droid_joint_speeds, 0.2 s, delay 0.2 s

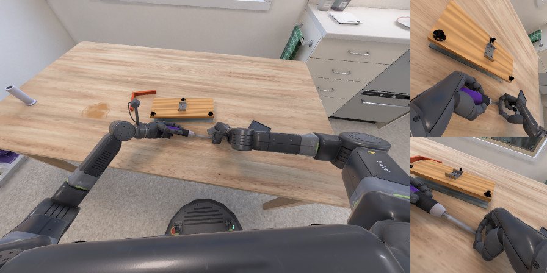R joints 61 42 -88 117 19 -62 101, 447 -64 -2, 4 37 -93, 100 -8 1, 0, tips 17 39 106, 19 51 108, 6 44 66, -10 42 59, -22 41 53. L joints 24 37 -28 104 74 -57 77, 462 85 52, -14 -96 -26, -76 -6 64, 22, tips 14 -26 124, 23 -61 125, 6 -65 125, -11 -43 57, -22 -41 51. Torso joints 244. Base. Head -3 53. Camera 107 -4 558, 53 -4 -85, -6 -100 1

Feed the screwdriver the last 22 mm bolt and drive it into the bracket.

[0.01, -0.01, 0.00, 0.00, 0.01, -0.01, 0.00, 1.00, 0.000, 0.000, 0.000, 0.000, 0.000, 0.000, 0.000, 0.000, 0.000, 0.000, 0.000, 0.000, 0.000, 0.000, 0.000, -0.17, -0.04, 0.10, -0.09, 0.40, 0.38, -1.16, 0.92, 0.000, 0.000, 0.000, 0.000, 0.000, 0.000, 0.000, 0.000, 0.000, 0.000, 0.000, 0.000, 0.000, 0.000, 0.000, 0.000, 0.000, 0.000, 0.00, 0.00, 0.00]
